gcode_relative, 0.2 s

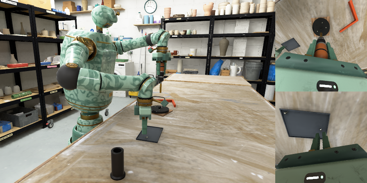R 434 -370 39, 0 0 -100, 19 -98 0, 10. L 479 1 250, 0 0 -100, 71 71 0, 32. Base. Camera 535 -1092 385, -18 96 -23, 98 18 0

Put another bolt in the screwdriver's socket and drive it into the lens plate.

T1 G91 G1 X-0.3 Y-0.3 Z-7.0
T2 G91 G1 X0.0 Y0.0 Z0.0 A0.0 B0.0 C0.0 S21.9
